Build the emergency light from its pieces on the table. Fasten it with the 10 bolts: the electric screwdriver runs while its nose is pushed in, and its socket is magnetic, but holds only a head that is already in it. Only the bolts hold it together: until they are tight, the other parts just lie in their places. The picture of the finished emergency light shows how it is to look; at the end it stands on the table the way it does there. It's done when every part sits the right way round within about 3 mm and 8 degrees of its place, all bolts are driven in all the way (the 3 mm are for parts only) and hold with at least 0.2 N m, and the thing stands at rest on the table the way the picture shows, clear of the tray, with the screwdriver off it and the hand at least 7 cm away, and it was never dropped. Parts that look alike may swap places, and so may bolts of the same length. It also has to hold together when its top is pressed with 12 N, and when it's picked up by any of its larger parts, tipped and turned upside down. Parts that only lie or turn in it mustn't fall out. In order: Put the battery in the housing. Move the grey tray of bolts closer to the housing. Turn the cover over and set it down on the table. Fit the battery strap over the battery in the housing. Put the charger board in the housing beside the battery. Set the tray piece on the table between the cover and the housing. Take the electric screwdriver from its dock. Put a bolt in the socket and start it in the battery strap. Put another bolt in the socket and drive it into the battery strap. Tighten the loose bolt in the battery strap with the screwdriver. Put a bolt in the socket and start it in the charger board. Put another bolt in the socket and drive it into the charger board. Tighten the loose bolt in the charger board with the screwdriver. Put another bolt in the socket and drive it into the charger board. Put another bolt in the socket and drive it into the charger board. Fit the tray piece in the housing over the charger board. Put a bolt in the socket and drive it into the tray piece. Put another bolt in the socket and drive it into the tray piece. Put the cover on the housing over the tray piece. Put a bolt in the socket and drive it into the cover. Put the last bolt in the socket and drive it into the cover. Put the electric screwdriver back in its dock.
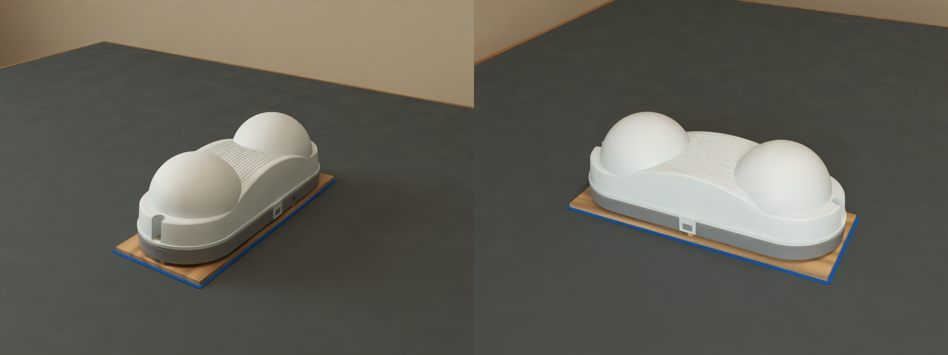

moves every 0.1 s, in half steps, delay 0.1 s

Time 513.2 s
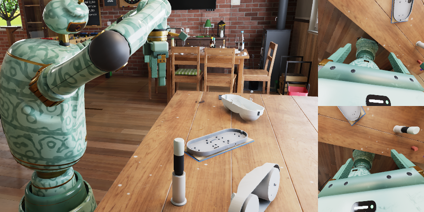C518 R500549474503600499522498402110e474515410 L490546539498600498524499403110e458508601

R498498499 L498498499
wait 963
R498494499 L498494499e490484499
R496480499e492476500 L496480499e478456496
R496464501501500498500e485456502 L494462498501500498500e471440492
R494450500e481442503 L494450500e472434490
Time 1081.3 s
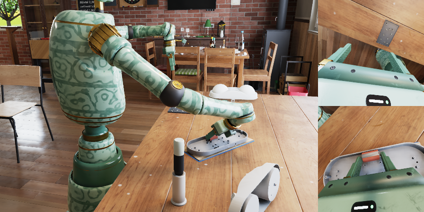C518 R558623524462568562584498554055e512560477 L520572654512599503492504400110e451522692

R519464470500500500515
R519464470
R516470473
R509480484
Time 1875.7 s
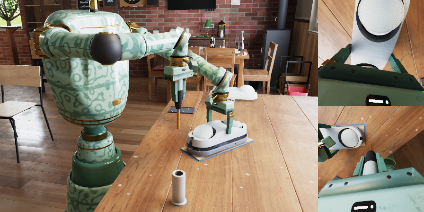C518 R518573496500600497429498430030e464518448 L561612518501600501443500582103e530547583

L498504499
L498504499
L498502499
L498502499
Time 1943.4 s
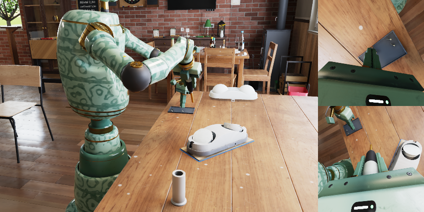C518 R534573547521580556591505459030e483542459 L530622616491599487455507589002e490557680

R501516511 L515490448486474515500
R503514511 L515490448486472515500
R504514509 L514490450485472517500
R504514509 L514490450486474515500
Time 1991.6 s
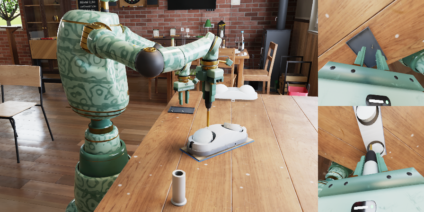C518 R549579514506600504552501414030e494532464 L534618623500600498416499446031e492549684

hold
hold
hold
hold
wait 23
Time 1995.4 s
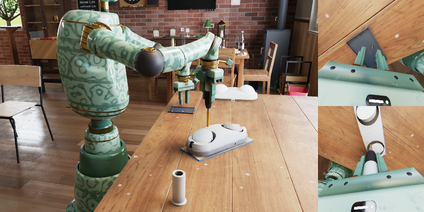C518 R549579514506600504552501414030e494532464 L534618623500600498416499446031e492549684

hold
hold
hold
hold
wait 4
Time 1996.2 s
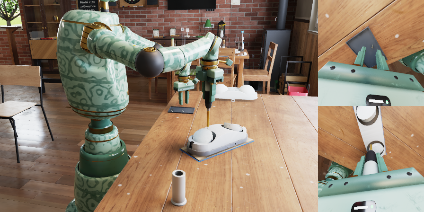C518 R549579514506600504552501414030e494532464 L534618623500600498416499446031e492549684

hold
hold
hold
hold
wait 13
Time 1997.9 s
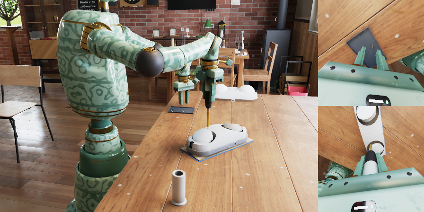C518 R549579514506600504552501414030e494532464 L534618623500600498416499446031e492549684

hold
hold
hold
hold
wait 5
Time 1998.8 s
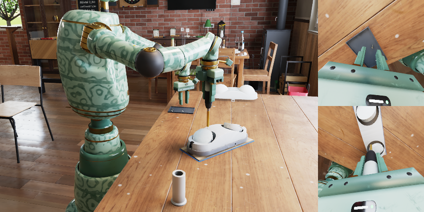C518 R549579514506600504552501414030e494532464 L534618623500600498416499446031e492549684

hold
hold
hold
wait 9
R498498501
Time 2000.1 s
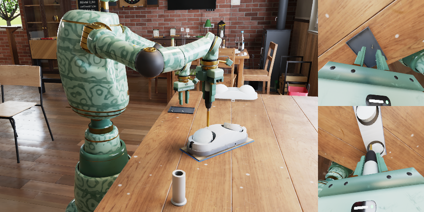C518 R549579514506600504552501414030e494532464 L534618623500600498416499446031e492549684

R498504501
R499510502
R499516502
R499518502
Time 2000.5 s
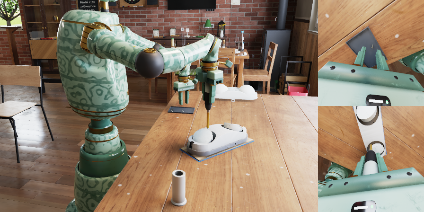C518 R549581514506600504552500415030e494532465 L534618623500600498416499446031e492549684

R498516499
R498512499
R500508500
hold
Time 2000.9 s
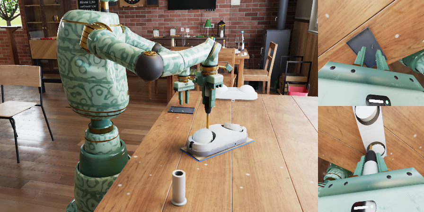C518 R549584514506600504552501414030e493534465 L534618623500600498416499446031e492549684

R498500501
hold
R498498499
hold
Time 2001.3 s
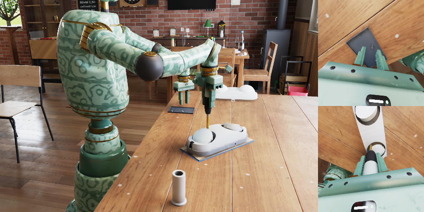C518 R549585514506600504552501414030e493535465 L534618623500600498416499446031e492549684

hold
hold
hold
hold
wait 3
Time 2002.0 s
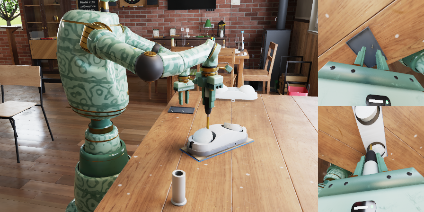C518 R549585514506600504552501414030e493535465 L534618623500600498416499446031e492549684

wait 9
L498502499500500500481
R500504500 L496510501500498500500
R499514502 L493518504502498501500
R499522502 L490528506504496501500
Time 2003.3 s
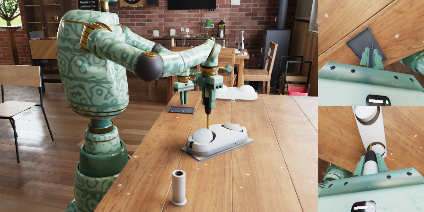C518 R549586514506600504552501414030e493535465 L533619623500600498416499446012e492550684

R501524502e498522506 L488536505503496503500
R501524502 L488534505501496502500
R499520502 L488528505
R499512502 L493522504
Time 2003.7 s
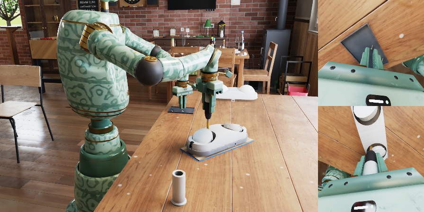C518 R550591514505600504552501414030e493539466 L532626624498600500418498443012e491553683

R500504500 L498514501
R501502498 L498508499
hold
hold
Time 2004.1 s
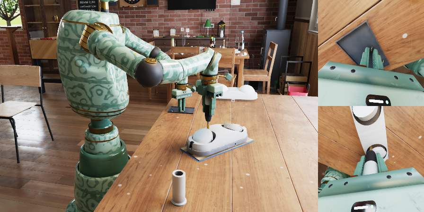C518 R550593514506600504552500414030e493540466 L531630624498600500418498443012e490555682

R498498501 L500500500
hold
R496500501
R498498499
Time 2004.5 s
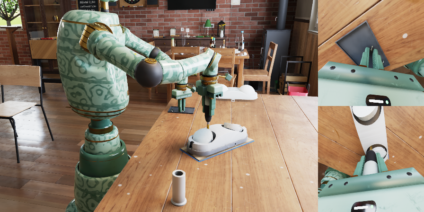C518 R550594514506600504552500414030e493540466 L531630624498600500418498443011e490555682

R499498498
R498500499
hold
hold
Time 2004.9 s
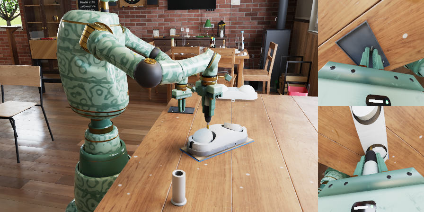C518 R550594514506600504552500414030e492541466 L531630624498600500418498443012e490555682

R500498500
hold
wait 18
R500500500
R500502500
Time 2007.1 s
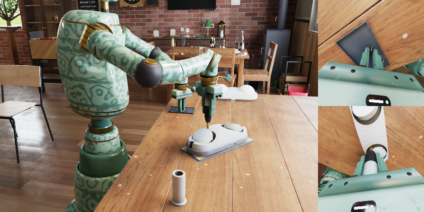C518 R550594514506600504552500414030e493541466 L531630624498600500418498443012e490555682

R498502499
R498500499
R500500500
hold
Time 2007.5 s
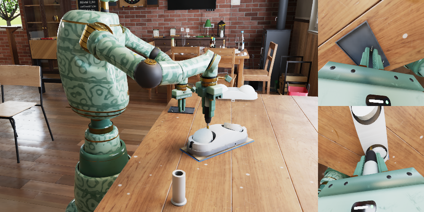C518 R550595514506600504552501414030e492541466 L531630624498600500418498443012e490555682

hold
hold
R498500501
hold
hold
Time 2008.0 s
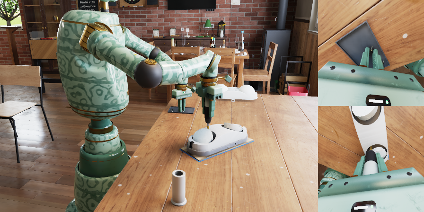C518 R550595514506600504552500414030e493541466 L531630624498600500418498443012e490555682

R498500499
R499500498
hold
hold
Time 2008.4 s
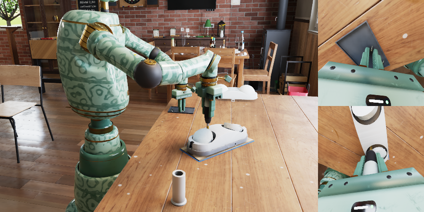C518 R550595514506600504552501415030e492541466 L531630624498600500418498443012e490555682

hold
R501502498
R500502500
hold
R498500501
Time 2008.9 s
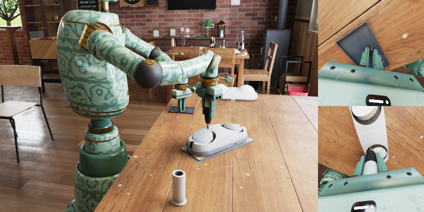C518 R550595514506600504552501414030e492541466 L531630624498600500418498443012e490555682

hold
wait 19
R498502499
R498504499
R498506499 L498500499502500501495
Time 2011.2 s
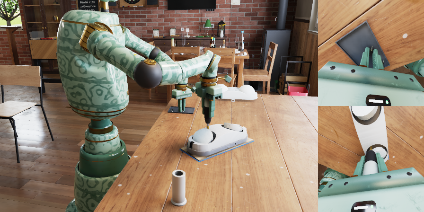C518 R550595514506600504552500414030e492541466 L531630624498600500418498443012e490555682

R500508500
R500510500 L500500500500500500500
R500510500
R498510499 L500500500500500500497
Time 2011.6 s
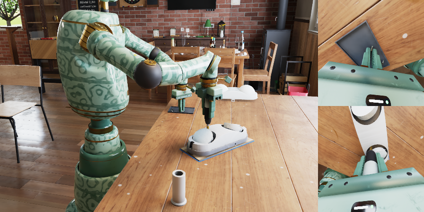C518 R550596514506600504552500415030e492541466 L531630624498600500418499443007e490555682

hold
R500510500
R500510500
hold
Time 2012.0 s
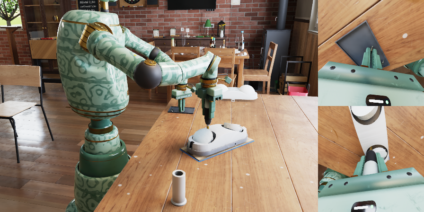C518 R550597514506600504552500415030e492542466 L530630624498600501418499443006e490555682

R498510499 L501500502
R498512499 L501498504
L502498509
L504500509
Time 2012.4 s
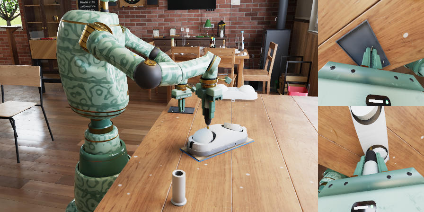C518 R550597514506600504552500415030e492542466 L531630625498600501418499443006e490555682

hold
L501500502500500500506
hold
L500500500
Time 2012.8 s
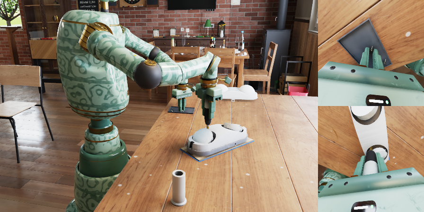C518 R550597514506600504552500415030e492542467 L531630626498600500418499443012e490554683

hold
hold
hold
hold
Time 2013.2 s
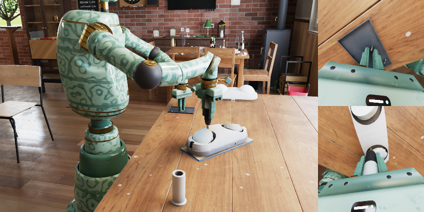C518 R550597514506600504552500415030e492542467 L531630626498600500418499443012e490554683

hold
L500496500
L501486498
L503476497
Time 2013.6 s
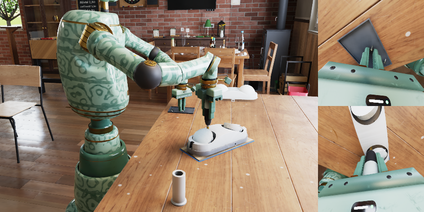C518 R550597514506600504552500415030e492542466 L531629626498600500418499443012e490554683

L507466490498500499500
L511460484497500497518
L509462484497500497500
L508472488496500499500
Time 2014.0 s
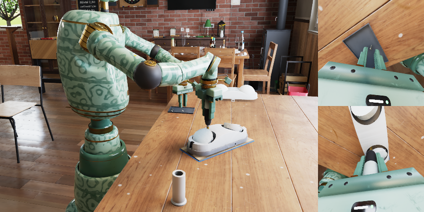C518 R550597514506600504552500415030e492542466 L532622624499600499418499443030e491551684

L506484493
hold
hold
hold
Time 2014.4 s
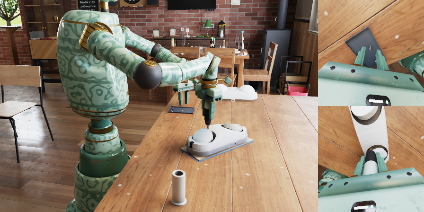C518 R550597514506600504553500415030e492542467 L533619623500600497418498443030e492550684

hold
hold
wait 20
R498504501498500499500
R493496504495500495500
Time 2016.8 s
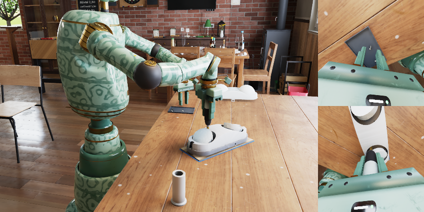C518 R550597514506600504552500415030e492542466 L533619623500600497418498443030e492550684

R493494502
R505496495504500507500
R513496491508500515500
R502488499503500505500
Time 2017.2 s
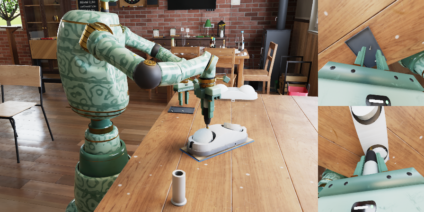C518 R550596514504600505552502415030e493541467 L533619623500600498418498443030e492550684

R493482504496500493500
R493484504 L496498499
hold
R500498500
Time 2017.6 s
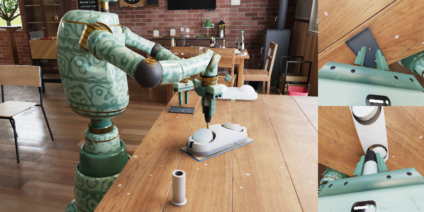C518 R549594514506600504552500415030e493541466 L533619623500600497418498443030e492550684

hold
hold
hold
hold
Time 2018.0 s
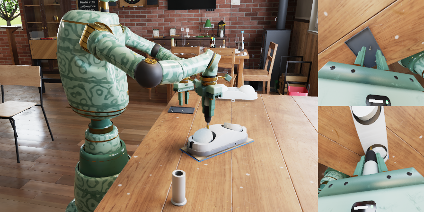C518 R550594514506600504552500415030e493540466 L533619623500600498418498443030e492550684

hold
hold
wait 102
L500500500501500498479
L500506500
